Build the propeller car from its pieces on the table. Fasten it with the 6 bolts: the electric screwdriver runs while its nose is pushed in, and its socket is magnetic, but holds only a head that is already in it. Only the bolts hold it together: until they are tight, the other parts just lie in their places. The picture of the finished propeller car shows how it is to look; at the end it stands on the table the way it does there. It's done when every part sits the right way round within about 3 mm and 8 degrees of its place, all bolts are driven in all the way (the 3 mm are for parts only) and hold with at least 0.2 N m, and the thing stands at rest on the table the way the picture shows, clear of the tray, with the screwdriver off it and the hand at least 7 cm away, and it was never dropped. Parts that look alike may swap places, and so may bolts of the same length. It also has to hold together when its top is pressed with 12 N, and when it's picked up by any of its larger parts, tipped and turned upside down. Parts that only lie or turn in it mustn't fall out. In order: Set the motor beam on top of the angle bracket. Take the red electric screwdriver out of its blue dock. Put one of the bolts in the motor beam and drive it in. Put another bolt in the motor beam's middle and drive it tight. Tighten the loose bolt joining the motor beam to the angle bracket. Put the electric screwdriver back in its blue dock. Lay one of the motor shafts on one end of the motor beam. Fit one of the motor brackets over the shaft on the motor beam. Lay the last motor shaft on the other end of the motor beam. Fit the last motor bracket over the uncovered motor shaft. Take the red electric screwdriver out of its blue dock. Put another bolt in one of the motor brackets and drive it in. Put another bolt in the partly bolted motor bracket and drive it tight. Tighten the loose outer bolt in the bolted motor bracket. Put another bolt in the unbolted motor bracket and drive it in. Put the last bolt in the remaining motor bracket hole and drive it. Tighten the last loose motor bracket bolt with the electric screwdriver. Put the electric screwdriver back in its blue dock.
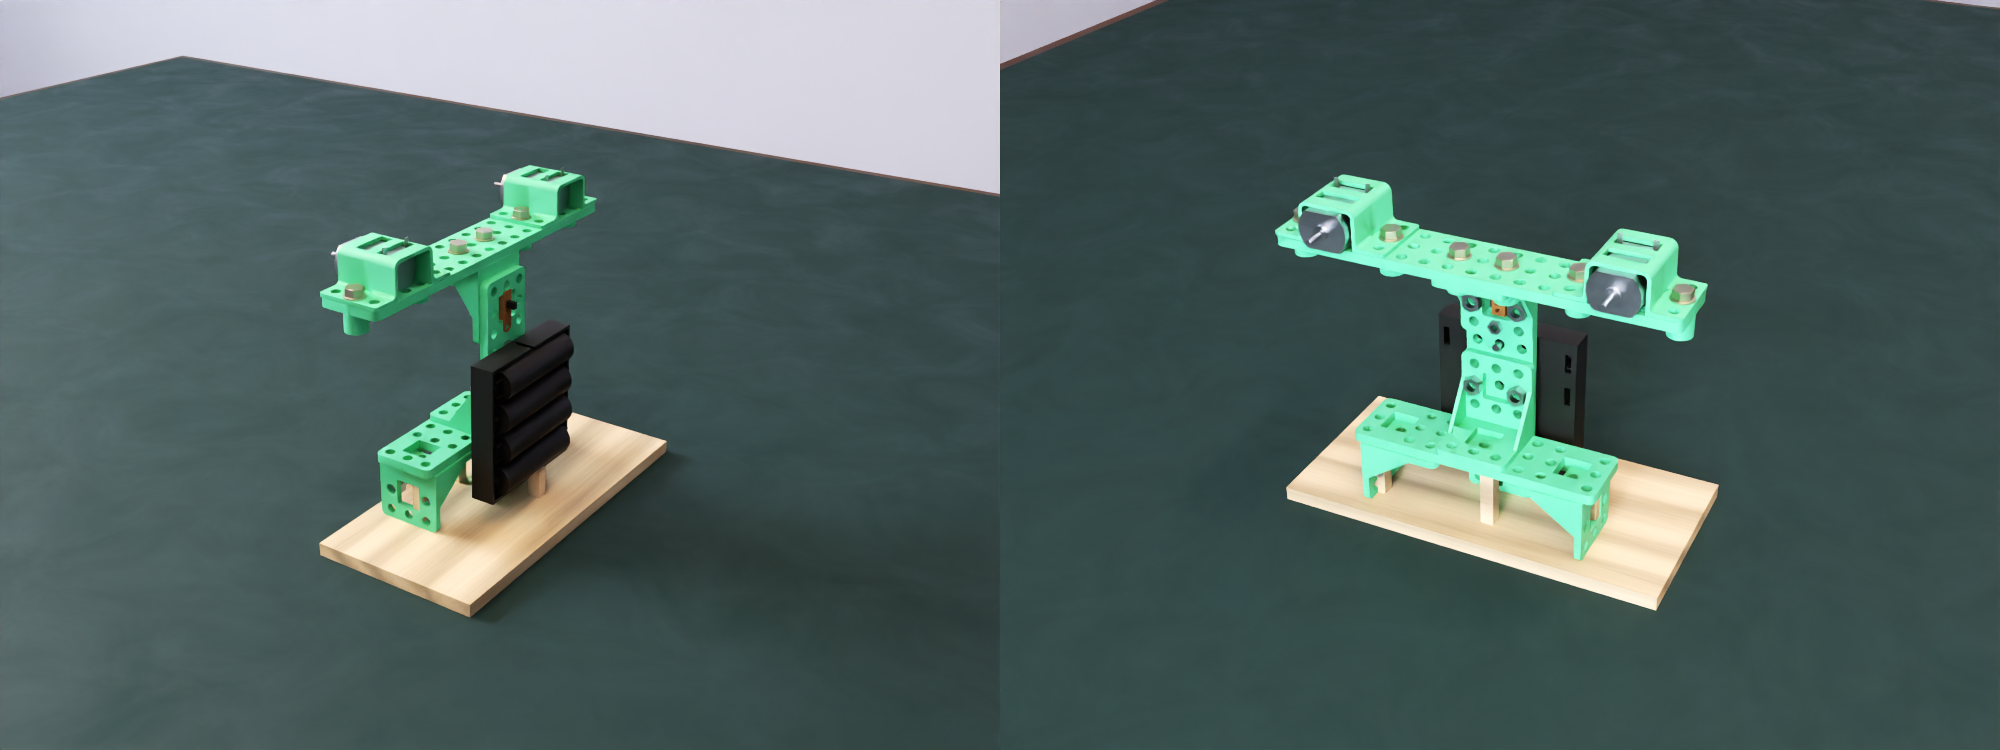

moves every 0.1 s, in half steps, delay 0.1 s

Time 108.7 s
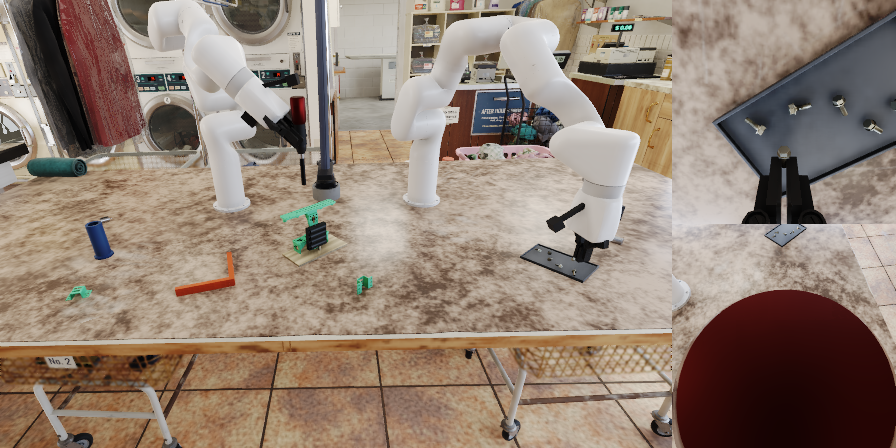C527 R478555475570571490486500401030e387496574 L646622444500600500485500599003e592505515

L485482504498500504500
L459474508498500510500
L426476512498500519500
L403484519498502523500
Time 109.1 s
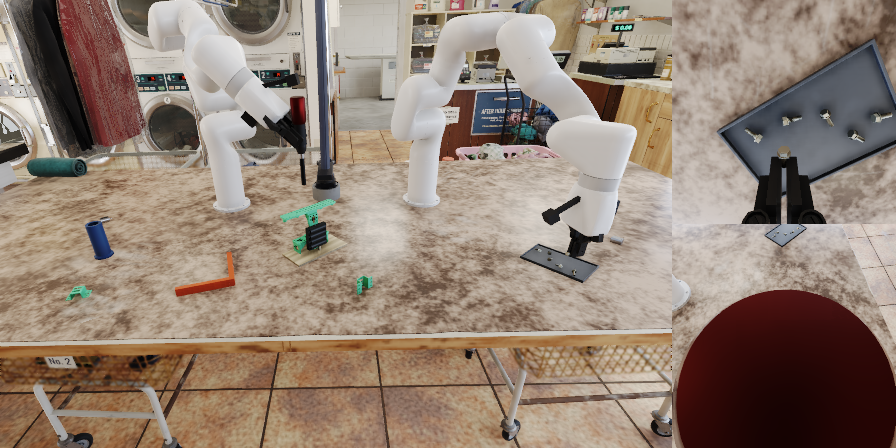C527 R478555475570571490486500401030e387496574 L637618446493600499485500599003e590501520

L398482521497502525500
L395480522496500527500
L397480519499500526500
L395482518499500526500
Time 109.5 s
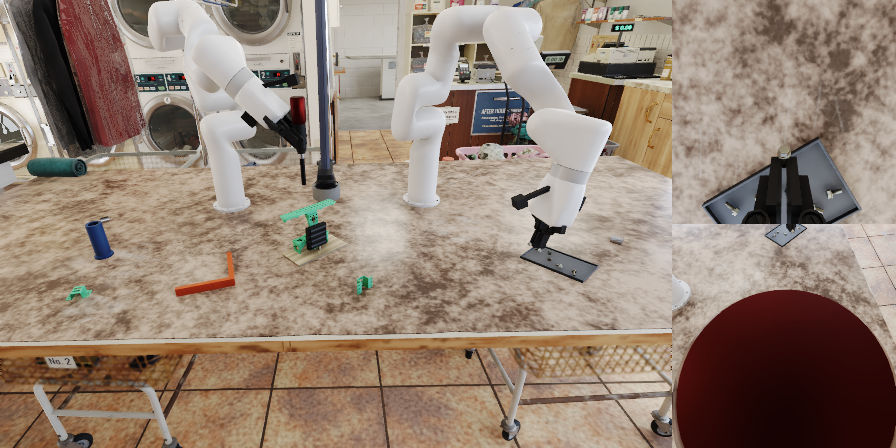C527 R478555475570571490486500401030e387496574 L615614450475597497485500599003e585496528

L391484518496502527500
L392488521496500527500
L392486521496500527500
L392484521496500527500
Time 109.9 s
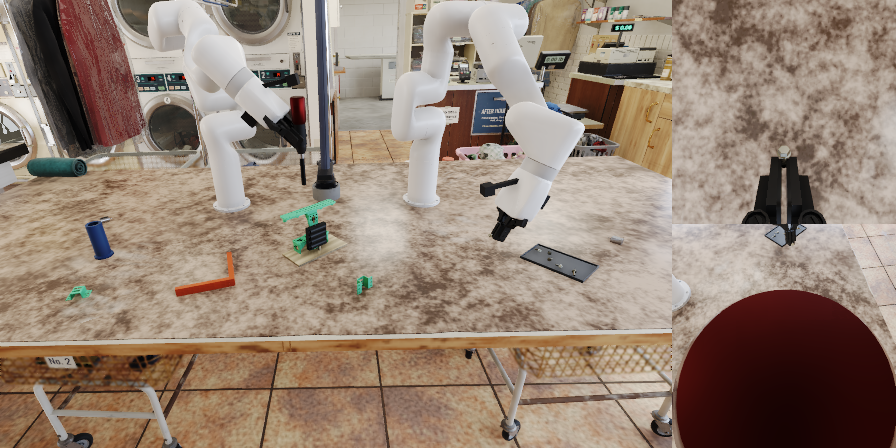C527 R478555475570571490486500401030e387496574 L592611454457590495486499599003e580493535

L397484519497500525500
L394482520497502525500
L395480522496502527500
L400478522496500527500
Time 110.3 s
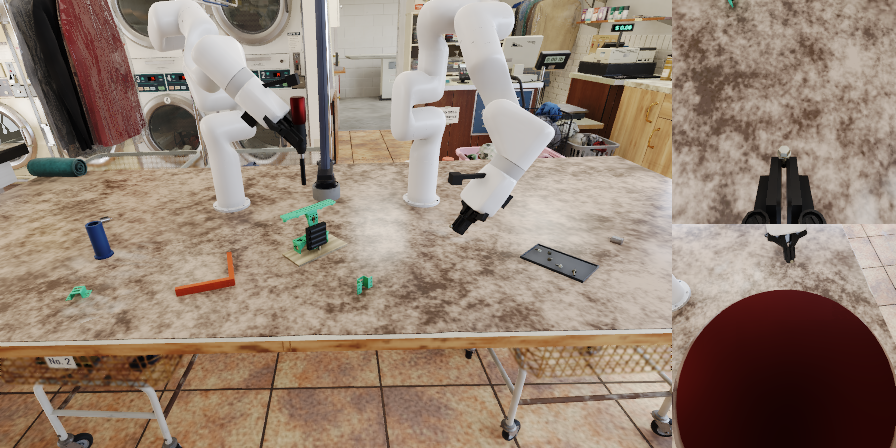C527 R478555475570571490486500401030e387496574 L572608458444582493487499599003e577492539

L398480521496500527500
L394482520496500527500
L399482520497500525500
L398482521496500527500
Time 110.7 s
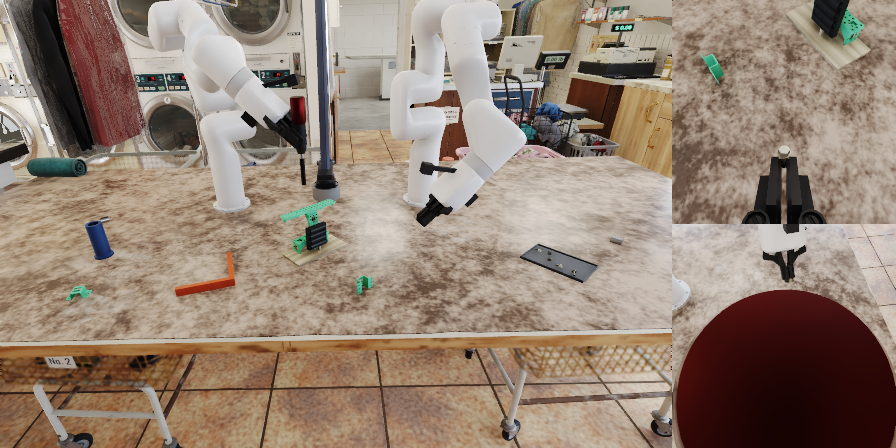C527 R478555475570571490486500401030e387496574 L548603463428568491487499599003e572491545

L400480522496500527500
L400482522496500527500
L399482520496500527500
L398484521496500527500
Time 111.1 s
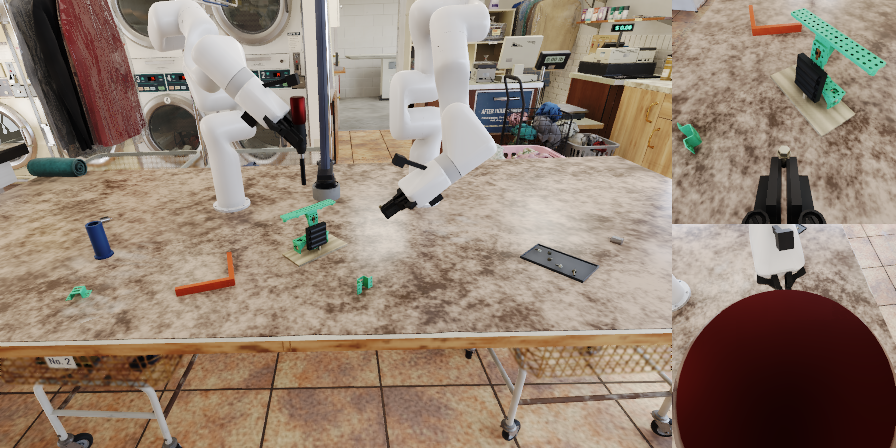C527 R478555475570571490486500401030e387496574 L526599467416553490488499599003e570491547

L398484521496500527500
L398484521497500525500
L395484522497500525500
L398482521495498524500
